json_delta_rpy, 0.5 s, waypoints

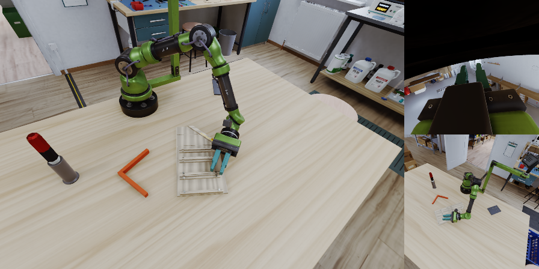R 496 64 52, 53 -82 -23, 84 54 0, 22. Camera 703 -203 584, -50 44 -74, 59 80 8

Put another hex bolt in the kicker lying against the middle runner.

{"arm": {"position": {"x": -65.2, "y": 83.2, "z": 34.1}, "rotation": {"roll": 27.4, "pitch": 16.1, "yaw": 0.5}}}
